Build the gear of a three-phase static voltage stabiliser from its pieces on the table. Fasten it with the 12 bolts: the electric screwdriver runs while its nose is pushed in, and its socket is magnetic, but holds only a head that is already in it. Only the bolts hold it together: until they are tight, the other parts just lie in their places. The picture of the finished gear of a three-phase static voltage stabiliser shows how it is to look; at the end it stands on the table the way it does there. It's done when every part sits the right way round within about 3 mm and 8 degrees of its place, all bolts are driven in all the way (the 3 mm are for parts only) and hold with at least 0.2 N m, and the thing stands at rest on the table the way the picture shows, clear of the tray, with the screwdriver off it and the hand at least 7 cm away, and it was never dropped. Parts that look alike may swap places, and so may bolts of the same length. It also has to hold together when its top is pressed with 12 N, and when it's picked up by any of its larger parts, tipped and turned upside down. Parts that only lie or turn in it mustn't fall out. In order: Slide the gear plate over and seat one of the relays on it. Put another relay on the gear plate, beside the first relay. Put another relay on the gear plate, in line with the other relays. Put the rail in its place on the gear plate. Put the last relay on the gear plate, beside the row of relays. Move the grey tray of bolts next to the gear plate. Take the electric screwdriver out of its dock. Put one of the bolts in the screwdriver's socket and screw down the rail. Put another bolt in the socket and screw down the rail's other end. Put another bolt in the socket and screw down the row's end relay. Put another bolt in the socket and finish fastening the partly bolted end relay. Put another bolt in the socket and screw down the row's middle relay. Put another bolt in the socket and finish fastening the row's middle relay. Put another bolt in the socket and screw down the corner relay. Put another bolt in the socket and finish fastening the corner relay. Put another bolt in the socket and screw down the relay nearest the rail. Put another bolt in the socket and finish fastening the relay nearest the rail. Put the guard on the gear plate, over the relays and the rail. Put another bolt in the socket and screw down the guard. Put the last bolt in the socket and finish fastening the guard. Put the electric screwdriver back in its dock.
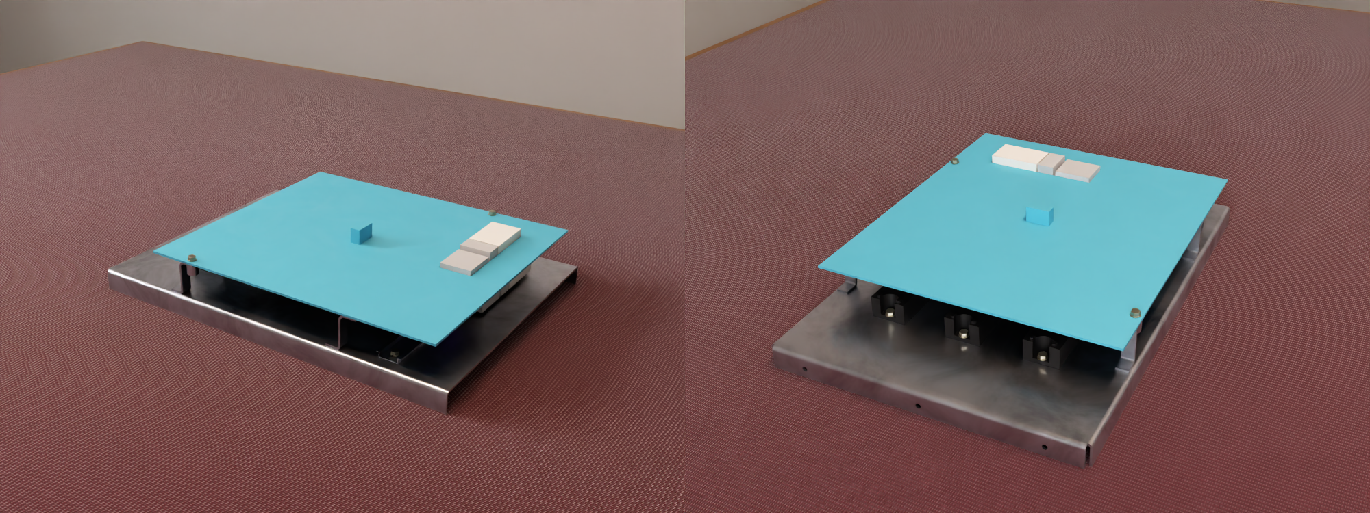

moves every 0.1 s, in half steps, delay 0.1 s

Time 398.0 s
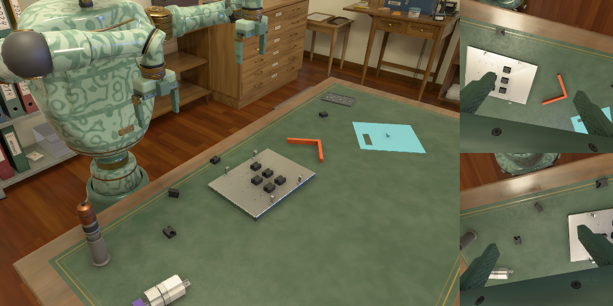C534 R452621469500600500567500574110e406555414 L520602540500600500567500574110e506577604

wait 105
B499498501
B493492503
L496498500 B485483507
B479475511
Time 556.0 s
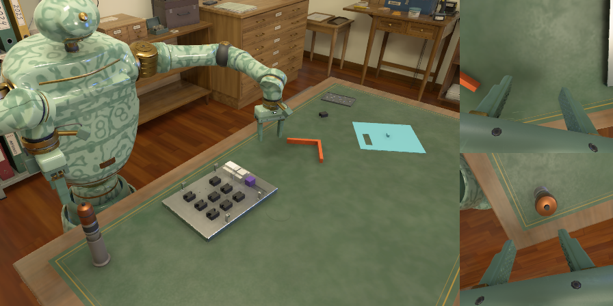C534 R406633403500600500564500423060e337592384 L539672523500600500405500468066e498613583

L502502504500500500500 B500524500
B500530500
B500536500
B500542500
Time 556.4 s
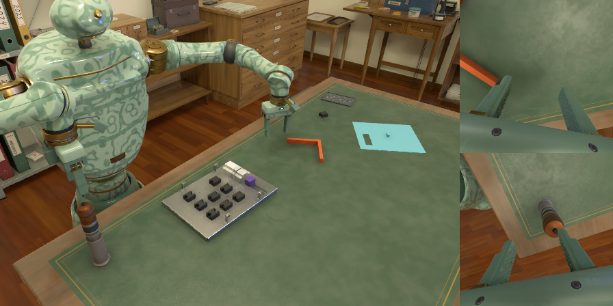C534 R415633413500600500564500423060e346592394 L548672533500600500405500468066e507613593

B499547500
B499552501
B500555501
B500558500
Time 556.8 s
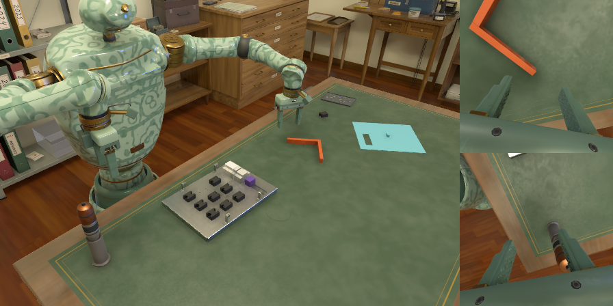C534 R430633430500600500564500423060e362592411 L563672551500600500405500468066e522613610

B500559500
B500560500
B499559501
B499559501
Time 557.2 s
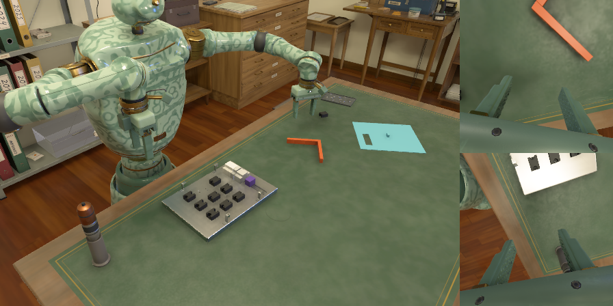C534 R448633450500600500564500423060e379592431 L581672570500600500405500467066e539613630

B500556500
B500553500
B500550500
B500545500
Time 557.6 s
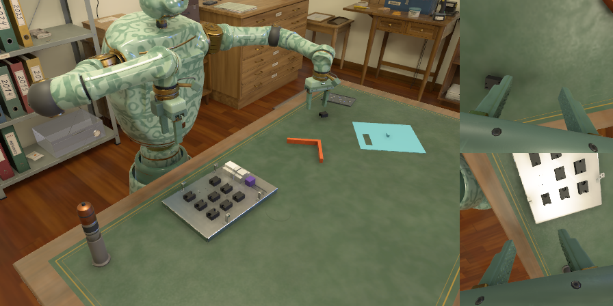C534 R464633467500600500564500423060e395592448 L597672588500600500405500467066e555613648

B500539500
B500533500
B500528500
B500521501
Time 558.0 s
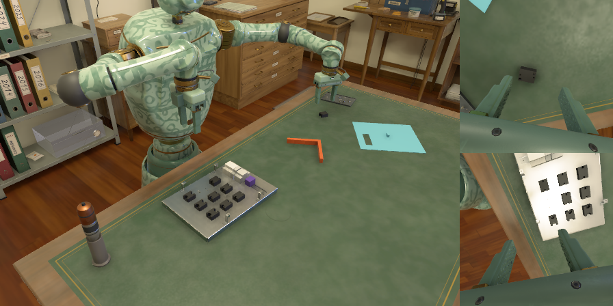C534 R474633479500600500564500423060e406592459 L607672599500600499405500467066e566613659

B499513501
B499506500
hold
hold
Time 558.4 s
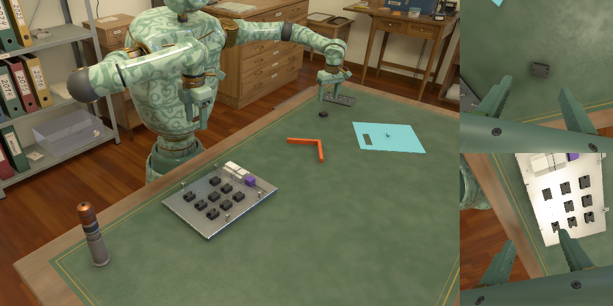C534 R477633482500600500564500423060e408592462 L609672602500600500405500467066e568613662

hold
hold
hold
hold
hold
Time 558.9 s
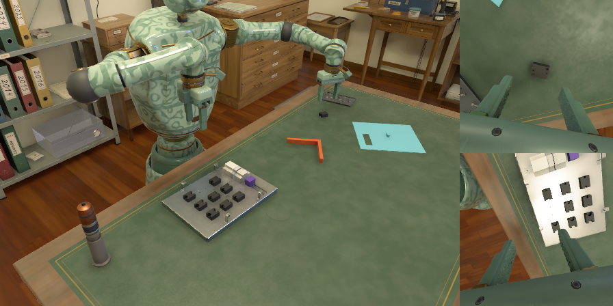C534 R477633481500600500564500423060e408592462 L609672602500600500405500467066e568613662

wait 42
L500500500500500500496
L498506500
L494516500500500500490
L492530499
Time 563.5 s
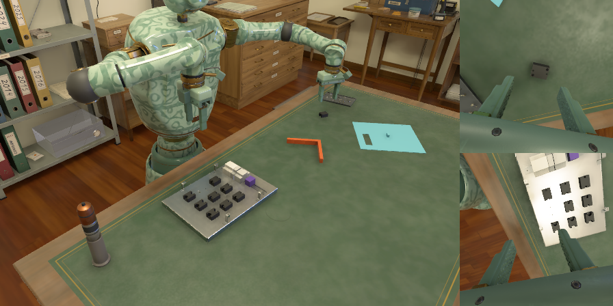C534 R477633481500600500564500423060e408592462 L609673602500600500405500467052e568614662

L492544499
L496554500
L498556500
L498546500
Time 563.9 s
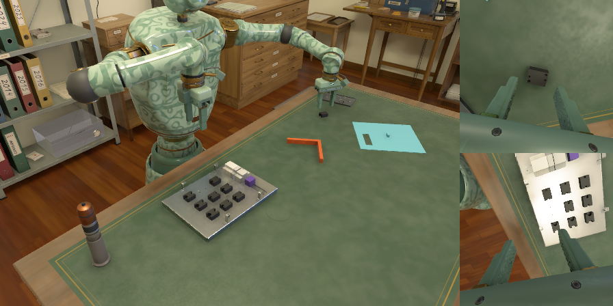C534 R477633481500600500564500423060e408592462 L608684602499600500406499467052e568618661

L498534500500500500503
L498522502
L498514502500500498495
L500506502
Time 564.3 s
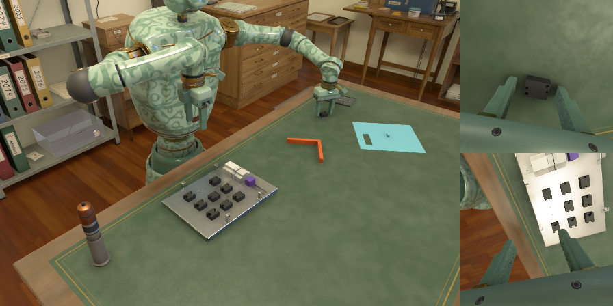C534 R477633481500600500564500423060e408592462 L608691602499600500406499467055e568620660

L500502500
L500500500500502500505
hold
hold
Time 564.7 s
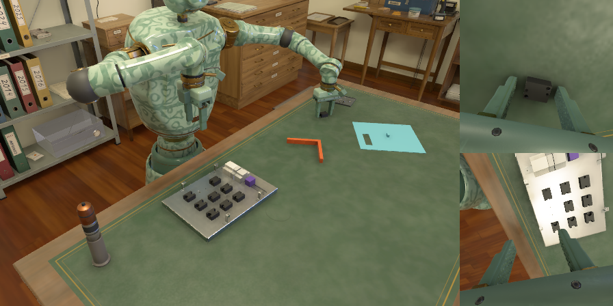C534 R477633481500600500564500423060e408592462 L608692602500600500405500468050e568620660

L498498500500498500460
L498498500500498500460
L500498500500500500490
L500500502500502500490
